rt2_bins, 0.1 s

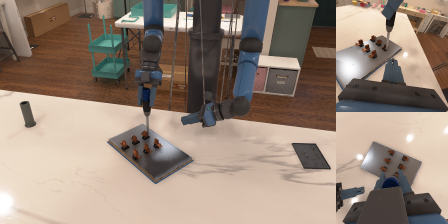R 416 -153 181, 51 2 -86, 0 -100 -2, 36. L 379 -5 100, 0 -91 -41, -100 0 0, 2. Camera 1369 166 747, -83 -20 -52, -24 97 0

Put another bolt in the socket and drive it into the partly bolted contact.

0 128 128 128 128 128 128 254 128 128 128 128 128 128 244
